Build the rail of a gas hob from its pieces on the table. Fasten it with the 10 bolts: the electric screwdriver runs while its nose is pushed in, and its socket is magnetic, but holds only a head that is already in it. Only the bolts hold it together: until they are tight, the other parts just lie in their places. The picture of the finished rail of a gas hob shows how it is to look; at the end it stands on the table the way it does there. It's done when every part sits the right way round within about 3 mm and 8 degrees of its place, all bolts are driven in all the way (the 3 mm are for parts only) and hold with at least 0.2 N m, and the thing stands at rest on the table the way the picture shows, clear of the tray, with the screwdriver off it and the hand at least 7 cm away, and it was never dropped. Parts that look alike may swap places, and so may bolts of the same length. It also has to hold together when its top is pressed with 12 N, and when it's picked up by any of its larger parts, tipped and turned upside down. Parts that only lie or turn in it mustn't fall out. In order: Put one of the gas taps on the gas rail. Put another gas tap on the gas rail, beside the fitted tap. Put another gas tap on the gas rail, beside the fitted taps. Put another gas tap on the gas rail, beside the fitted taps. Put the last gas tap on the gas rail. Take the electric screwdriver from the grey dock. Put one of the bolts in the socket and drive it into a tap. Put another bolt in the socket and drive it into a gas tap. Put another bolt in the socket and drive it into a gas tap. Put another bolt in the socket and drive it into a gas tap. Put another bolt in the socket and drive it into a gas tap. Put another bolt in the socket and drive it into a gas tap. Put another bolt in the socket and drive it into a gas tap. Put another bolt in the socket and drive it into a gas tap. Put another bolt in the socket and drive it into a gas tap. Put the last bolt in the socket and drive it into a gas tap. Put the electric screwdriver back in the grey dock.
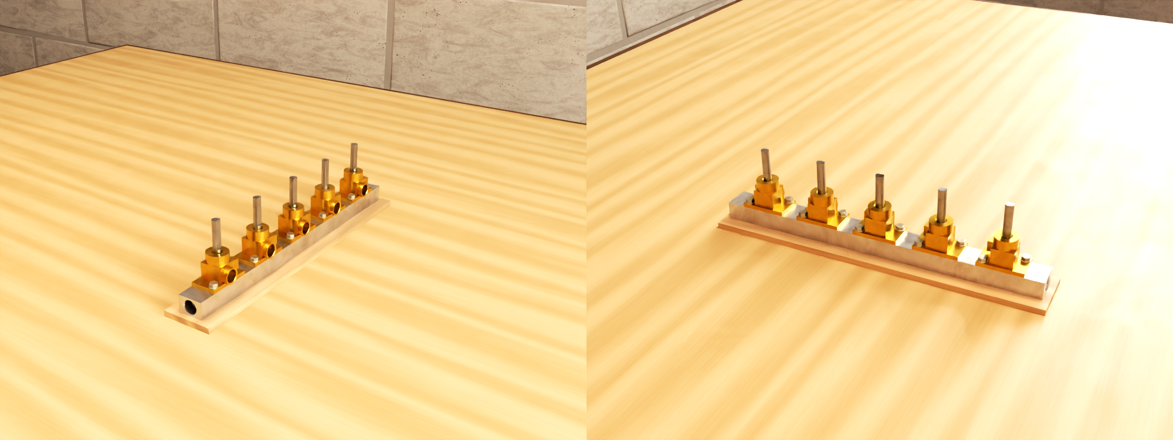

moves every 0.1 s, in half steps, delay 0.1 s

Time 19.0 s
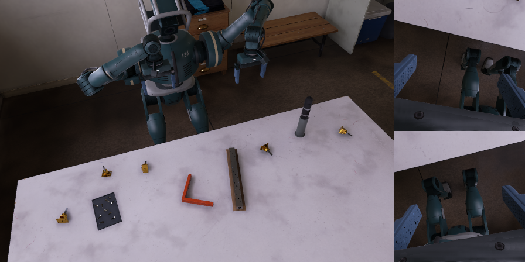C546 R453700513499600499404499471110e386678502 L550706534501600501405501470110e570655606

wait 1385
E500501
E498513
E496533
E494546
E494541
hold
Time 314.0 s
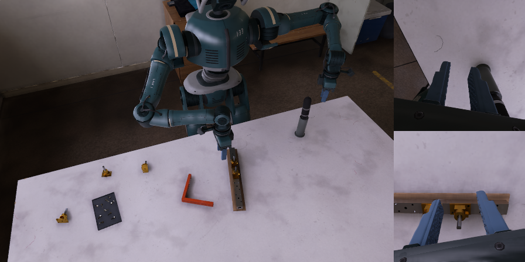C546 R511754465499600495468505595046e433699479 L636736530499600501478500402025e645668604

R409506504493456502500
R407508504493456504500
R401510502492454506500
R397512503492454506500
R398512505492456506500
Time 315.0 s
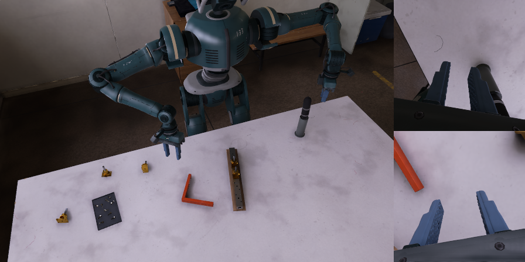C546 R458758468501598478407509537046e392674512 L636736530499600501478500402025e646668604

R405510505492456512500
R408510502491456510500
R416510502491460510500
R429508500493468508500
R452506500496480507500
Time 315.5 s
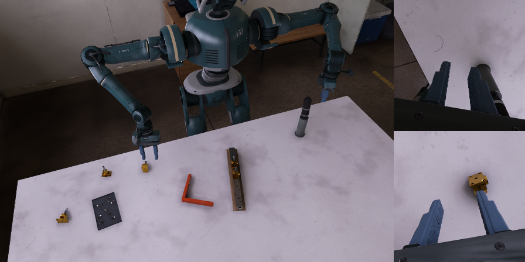C546 R433761469502596471400501497046e388661527 L636736530499600501478500402025e646668604

R473504500497488503500
R489502501
hold
R500500500
hold
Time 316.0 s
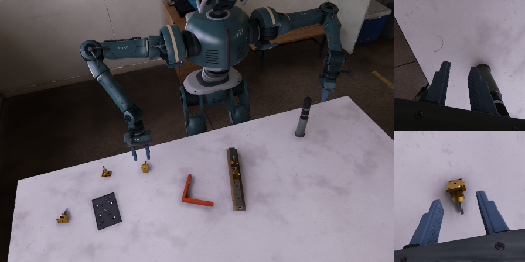C546 R428762469502595469401499490046e387659528 L636736530499600501478500402025e646668604

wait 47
R502506501
R502512501
R502520499
R503526497
R503530497502500501500
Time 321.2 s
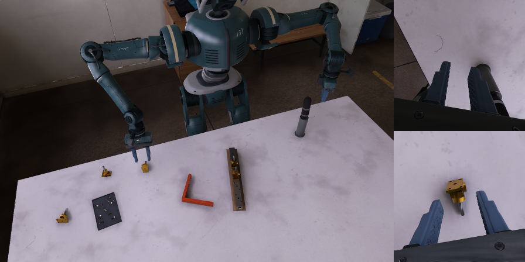C546 R429765469503595469401499490046e388662526 L636736530499600501478500402025e646668604

R503530497
R502530494
R502528494
R500524494
R498518493
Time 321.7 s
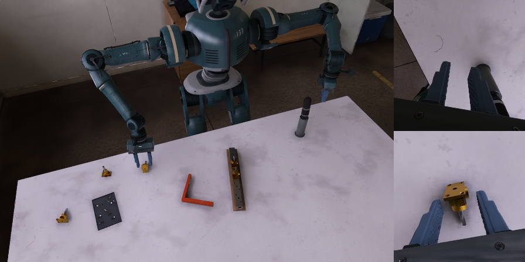C546 R429773467502595470401499490046e389667521 L636736530499600501478500402025e646668604

R499512496
R501508498
hold
hold
R501500498499500502460
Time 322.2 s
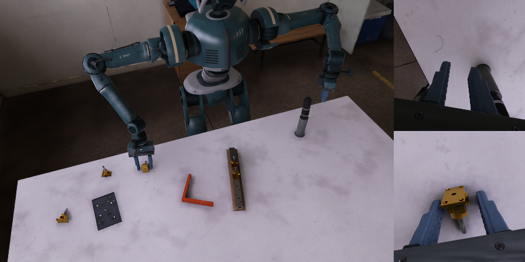C546 R429775466502595470401499490046e389668520 L636736530499600501478500402025e646668604

R501500498499500502460
R500500500500500500460
R500500500500500500465
hold
R500500500
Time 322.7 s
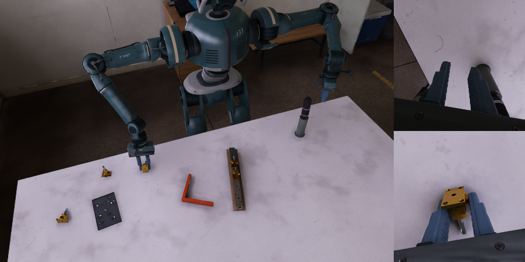C546 R429775466502595470401498490026e389669520 L636736530499600501478500402025e646668604

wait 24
L500498500
R500502500 L496490499499496502500
L491478495499488504500
L482458490498476508500
L470438487497466512500
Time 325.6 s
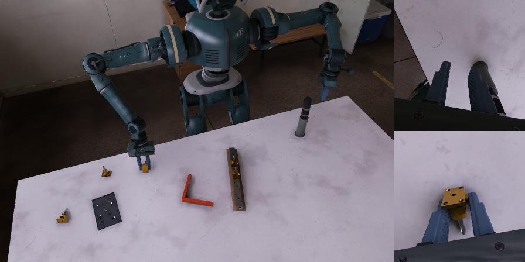C546 R429775466502595470401498490025e389669520 L634731529496600499488499401025e645668604

R500494500 L463424485498458514500
R501482498501500498500 L456418481497452516500
R503464497501502498500 L448422478499452518500
R512454502501504496500 L440430476500452521500
R533452508505508491500 L433436472502452521500
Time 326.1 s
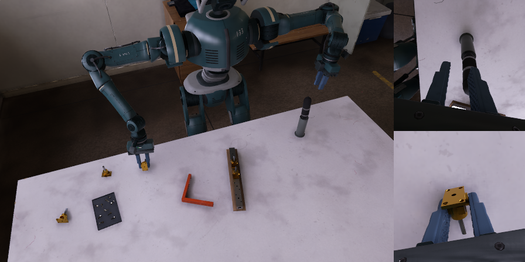C546 R430769466503595470400500491025e388665522 L621710523482598493531499405025e647667600

R555456512510514486500 L428442468502452521500
R575468514516522480500 L425448463504452520500
R592478515519526477500 L423454458506452523500e512476445
R602480516520528475500 L415464456506452523500
R603480518522528475500 L411478457508452523500e505476441
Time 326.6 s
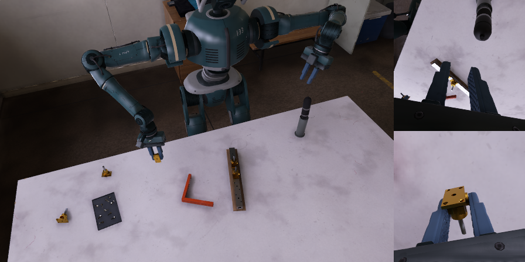C546 R452760470516597483403518513025e390667518 L599696513468594485569512429025e650662586

R601482520524528476500 L409488454509454526500
R597480516525528478500 L410492452509454526500
R598480513525528478500 L411506457511456526500e496484436
R600478513527528479500e529536450 L413518462513456527500
R602476516529528481500 L415528464515456527500
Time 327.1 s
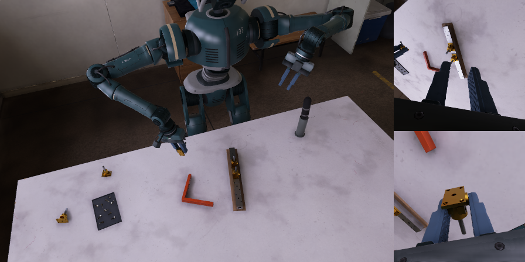C546 R479755475534594500416530544025e396678506 L575696501455586478586537465025e650658568

R604474516530526484500 L419540465515456527500
R604478516530526484500 L427554466515458527500
R602480514532526484500 L434564468517460528500e488516448
R602482514534526485500 L441572474519460529500
R600478513533524487500e557532456 L449572476519462529500
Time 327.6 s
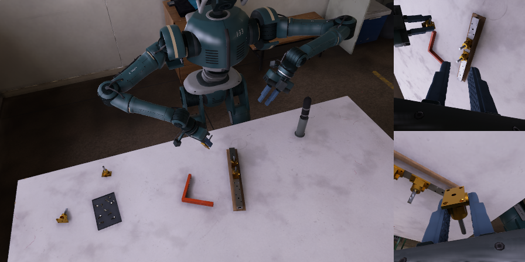C546 R508749479549586517434523572025e409689492 L555710492443577472579561507025e646662552

R600476513533524487500 L456572479517466528500
R600480515534522489500 L464572481516470524500
R589484516532520491500 L469562485512480516500
R577482515527516493500 L473546486505488510500
R552486509518510495500 L480532490
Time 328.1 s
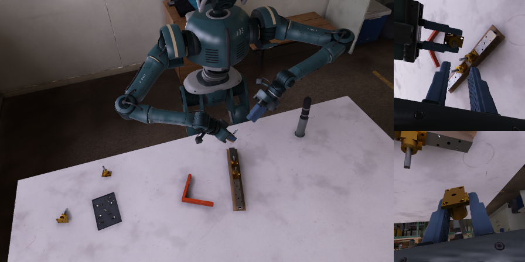C546 R533743483560574531451503587025e425697483 L544727487436570468562572532025e643671542

R530492503511506497500 L490518493500498500500
R513498500505504497500 L497508497
L501502498
hold
hold
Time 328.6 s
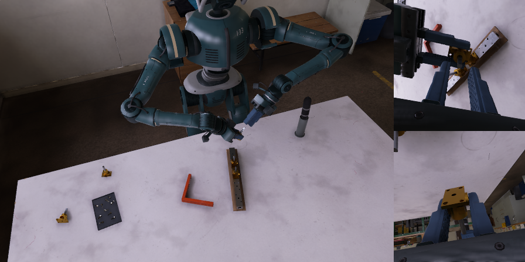C546 R537742483563571533454500589025e428699482 L543729486436570467562572532025e642673540

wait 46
L497504497
L495508496
L489514495
L483516493
L479518492
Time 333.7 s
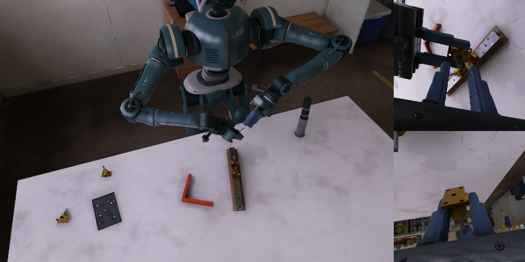C546 R537742483563571533454500589025e428699482 L541732485436570467562572532025e640675538

L480520490
L484520491
L487518494
L491512495
L493506496
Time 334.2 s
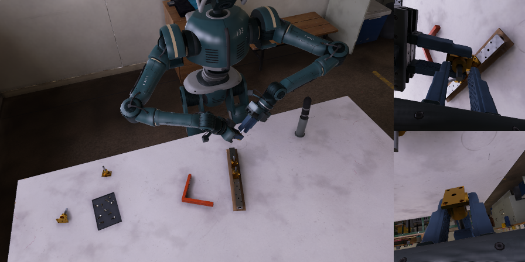C546 R537742483563571533454500589025e428699482 L537737483436570467562572533025e637679534

L496502499
hold
L500500500
L500500500500500500475
hold
L500500500
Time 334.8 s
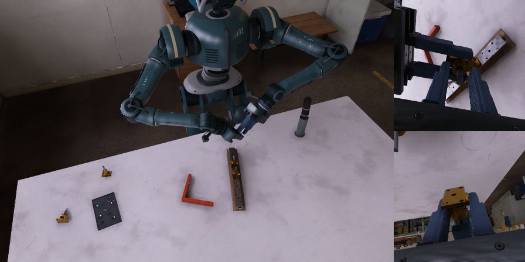C546 R537742483563571533454500589025e428699482 L536737482436570467562572532019e636679533

hold
hold
hold
L500500500500500500500
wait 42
R500500500500500500520
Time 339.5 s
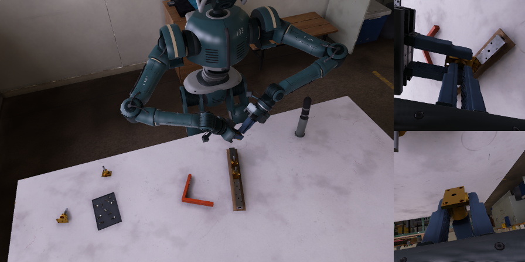C546 R537742483562571533454500589025e428698482 L536737482436570468562571533007e636679533

hold
hold
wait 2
R500500500
R498498499
R493492496
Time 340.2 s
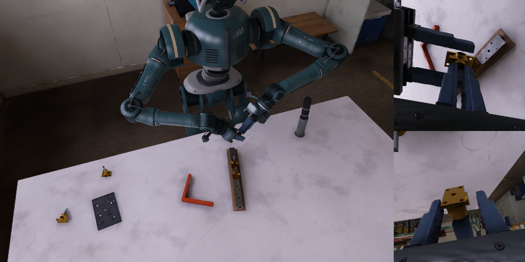C546 R537742483562571533454500589045e428698482 L536738482436570468562571533007e636679533

R484482491
R471472485
R457468483501504502500 L500500500499502498500
R441474480504508507500 L498500499495506494500
R429486481509514513480 L496502501491516487500
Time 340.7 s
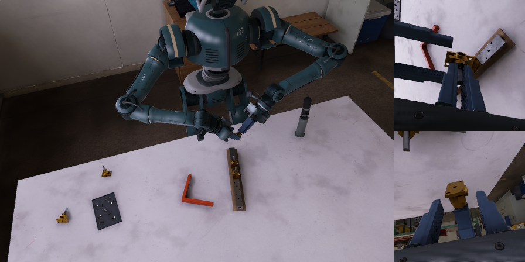C546 R529736479562572532456498590045e420693484 L536738482437571468563571531007e636679532

R419500484511520518500 L494506498486528477500e481472467
R412510486515524521500e446462534 L493508496480538469500
R406514487516528524500 L490508497478548462500
R403512488513530525500 L490508499477556460500
R402514492513530525500 L490510497477560460500
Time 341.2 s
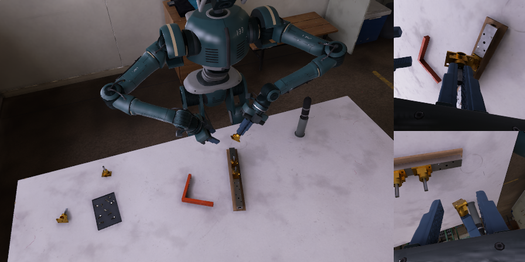C546 R505737475555579528479481596038e405683494 L534740482448582475585553495007e628669521

R403514490514532523500 L491508495480560463500
R403516490512532522500 L493508496484562464500
R405516488510532524500 L491508495486564464500
R407516489510532524500 L491508495489564466500e442468464
R407516491510534522500 L492510498493566469500
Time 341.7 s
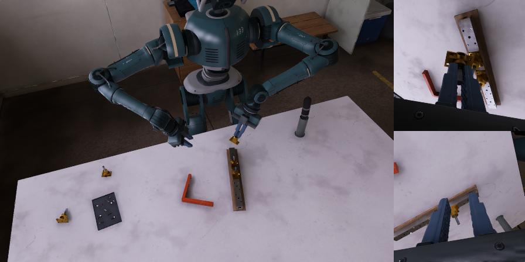C546 R478742472544587522514469594025e395675507 L531742481468594486577517438007e613660510

R403516488508534521500 L490508497495568469500
R400514485506534521500 L490506497496568472500
R400516487506534521500 L492508498500568473500
R401518489506536521500 L492512498503562476500
R403518490504536520500 L495520496503550482500
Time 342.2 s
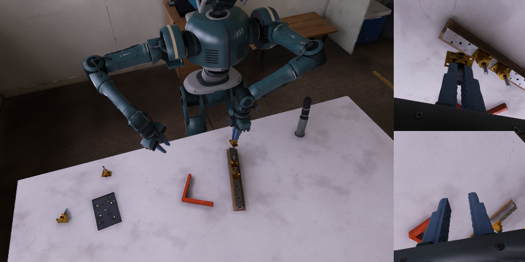C546 R451746469533593516550469581025e390668518 L529745481490599497526500404007e599659503

R403518488503536520500 L497528497503534488500
R403518488503536520500 L497538497502518492500
R405516488501536519500 L496544499501508496500
R406518487501536519500 L498544499
R406518485499538516500 L498536501e490514497
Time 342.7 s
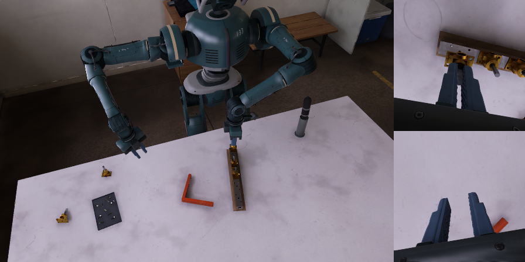C546 R424751465520598509579479558025e388662524 L528755480498600502504502400007e592665501

R407518489499538516500 L500524500
R406516493497538516500 L500512500
R405514490495538515500
R407512489495536515500
R415510491495532515500 L500500500
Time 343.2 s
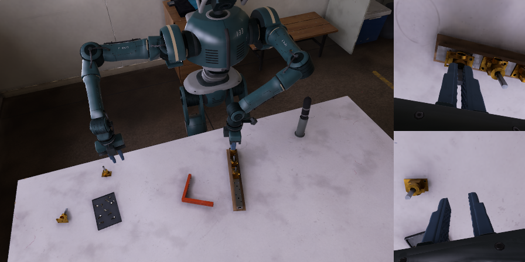C546 R400755463509600503595491529025e388661526 L528760480498600501504501400007e591667501

R431510494497526511500
R454506495498518508500
R475502494497510503500
R490500497498504501500
hold
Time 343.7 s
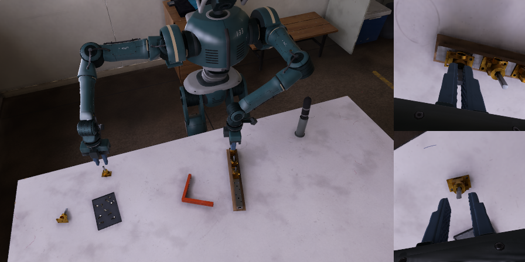C546 R384757461501600499600499508025e388661526 L528760480498600501504501400007e591667501

hold
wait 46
L500500500
L500504500498502499500
L501508498499502498500
L501510498499502498500
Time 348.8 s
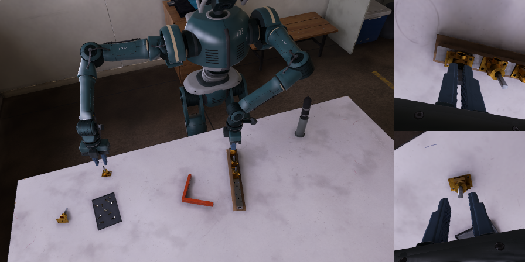C546 R384757461500600499600500507025e388661526 L528760480499600501503501400007e591667500

L500510500499502498500
L502508501
L500506500
L500504500
L499506502
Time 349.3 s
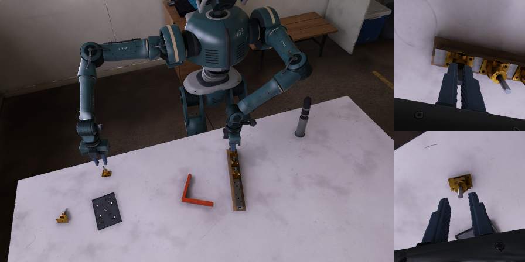C546 R384757461500600499600500507025e388661526 L529762480500600500502500400007e590668500

hold
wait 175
L500506500500500500519
R500502500502500501500
R501506498
R501516496502500499500 L500500500
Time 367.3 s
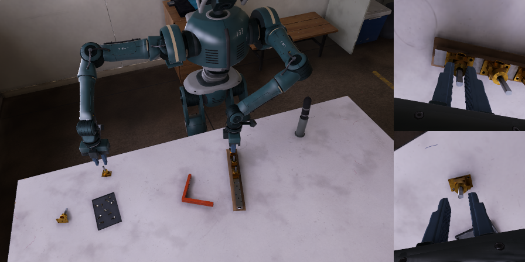C546 R384757461500600499600500507025e388661526 L528763480500600500502500400020e590668500

R503524497502498499500
R502530499 L500492500
R501532498502500501500 L502484501
R501530498 L504470499
R501526498 L507456496
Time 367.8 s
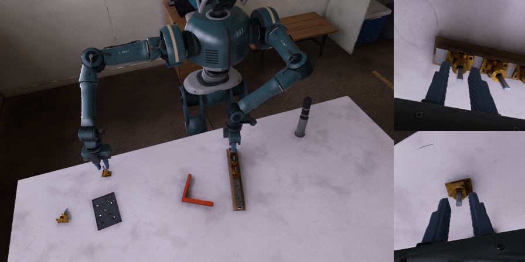C546 R384765460501600501600499508025e389666521 L529759480500600500502500400026e591666500

R500520500 L518448489
R500512500500500500474 L531448480500502500500
R500506500 L551456469500504500500
R500502500 L568466462500504500500
L582472462500504500500
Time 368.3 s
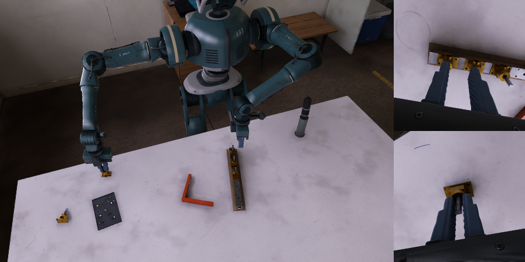C546 R384768460501600501600499508007e389667520 L540747474500600500500500400026e601659504

L587476466500504500500
L591476475502504501500
L592476486501506498500e558482536
L595478495500506500500
L598480502500504500500
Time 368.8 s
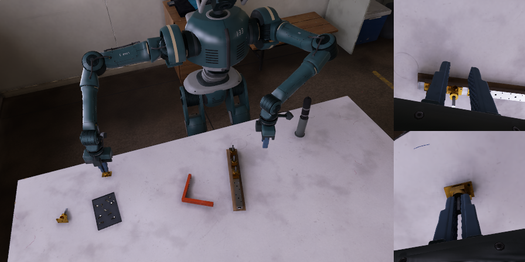C546 R384768460501600501600499508007e389667520 L565740468499600500495500400026e618655514

L599482511501504498500
L595482516501504498500
L591482523500504500500e552488557
L590486529500504500500
L587486536502506501500
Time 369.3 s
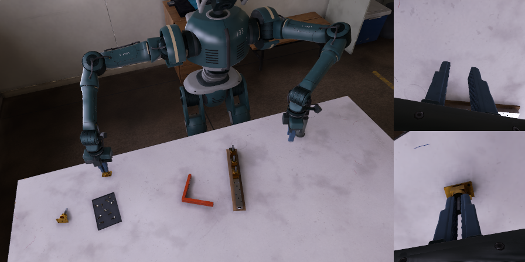C546 R384768460501600501600499508007e389667520 L591735473499600500491500400026e633652530

L584488546
L583488550501504498500
L583488550501506498500e538498576
L582490556
L575496562500504500500
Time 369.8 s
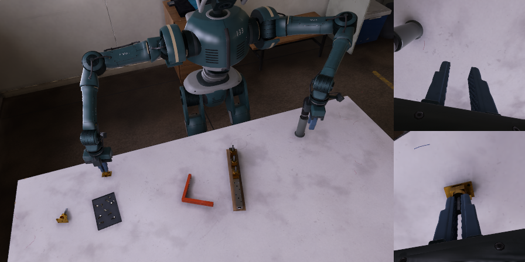C546 R384768460501600501600499508007e389667520 L614732487500600500487500401026e645653551

L569500569500506500500
L564500571
L559504574502504501500
L554508577502504501500
L542510583501504498500
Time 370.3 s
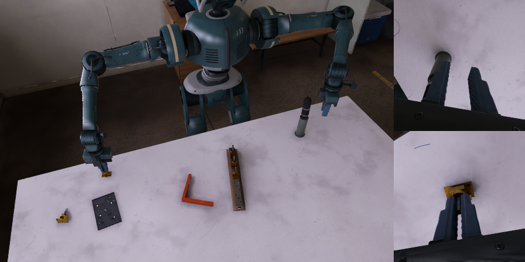C546 R384768460501600501600499508007e389667520 L631733507499600500482500402026e650661578

L529512590501506498500
L520514585
L514516573502502501500
L507512554502502501500
L502506534
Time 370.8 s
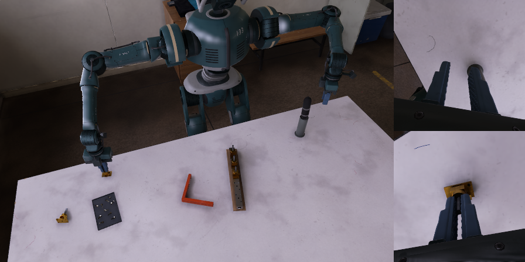C546 R384768460501600501600499508007e389667520 L637736527499600500479500402026e646671602

L501504517
L500502506
hold
L500500500500502500500
hold
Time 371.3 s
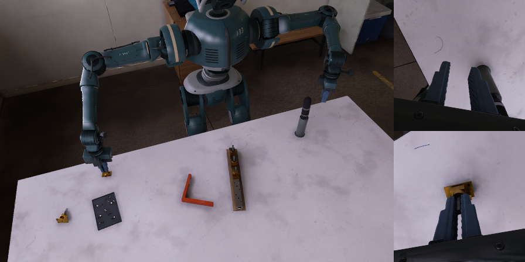C546 R384768460501600502600499508007e389667520 L637737530499600501478501402026e645672604

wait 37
R500496500
R500488500
R504478499
R511468497500496500500
R526464495500492500500
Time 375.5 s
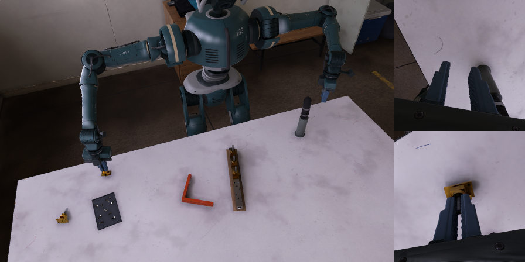C546 R385765460501600501600499508007e389665521 L637737530499600501478500402026e645672604

R548466493501486498500
R571472492501480498500
R587480488500476500500
R594484484500472500500
R596486485501470498500
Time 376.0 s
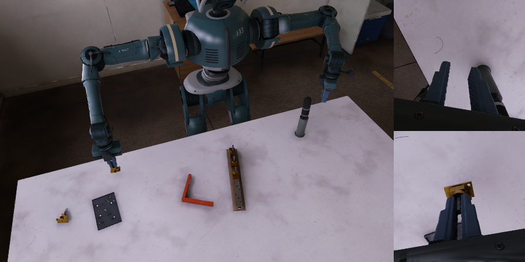C546 R402758457500600501597499526007e389665521 L637737530499600501478500402026e645672604

R596488487501472498500
R596490487501472498500
R594492484499470498500
R594492484498470499500
R596490487500472500500
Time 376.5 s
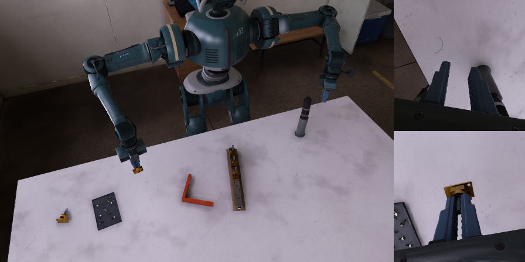C546 R429755453501600501586498552007e392673512 L637737530499600501478500402026e645672604

R598490485501472498500
R599494484501472498500
R598492479500470500500e542536442
R596490479500470500500
R594490480498472499500
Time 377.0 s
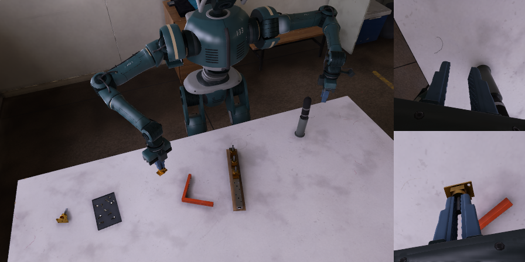C546 R456752448501600502568498573007e403683497 L637737530499600501478501402026e645672604

R592490484499472498500
R592490484500472500500
R594490484500470500500
R595490482498470499500
R594490480498472499500
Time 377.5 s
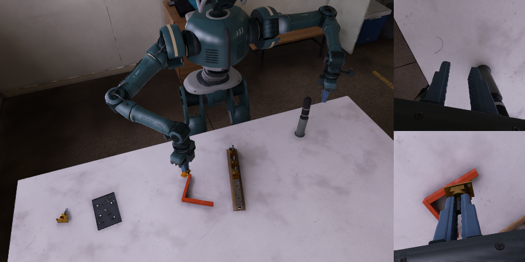C546 R482750443501600501545498589007e420691483 L637737530499600501478501402026e645672604

R597490483500472500500
R599488484501470498500
R597486483499470498500
R592486484498472499500
R592486484498472499500
